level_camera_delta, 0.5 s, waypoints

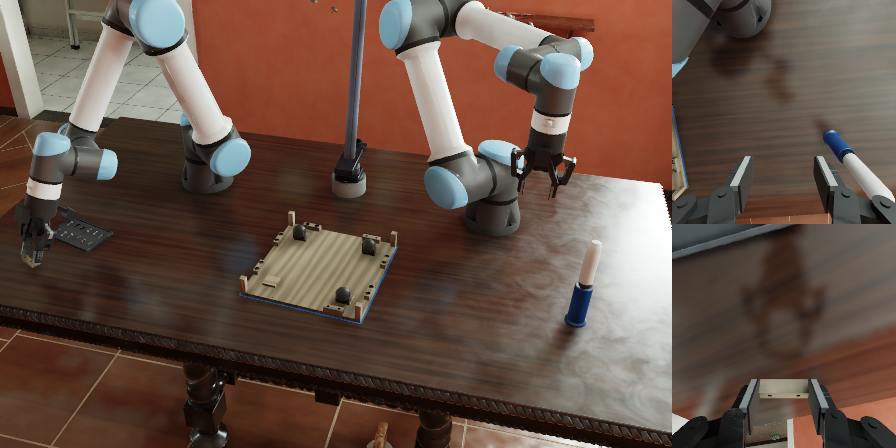R -743 1027 1391, -28 91 -31, 74 0 -67, 45. L 448 799 1325, 0 100 0, 94 0 -33, 56. Camera 1075, 0 56 83, 100 -1 0

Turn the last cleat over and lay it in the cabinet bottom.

R494499494533501471489 L500500500
